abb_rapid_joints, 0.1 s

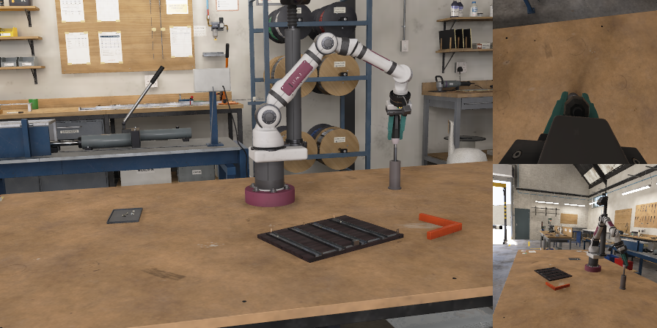R joints -83 34 84 8 72 -116, -46 478 193, -40 11 -91, 25 97 0, 27. Camera 1698 -378 447, -97 17 -18, 18 98 -3
MoveAbsJ [-83.4,34.5,83.8,8.0,72.1,-115.7], vmax, fine, tool0;
g_MoveTo 27.0;

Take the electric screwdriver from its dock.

MoveAbsJ [-83.4,32.6,80.6,4.9,77.9,-115.1], vmax, fine, tool0;
g_MoveTo 0.2;
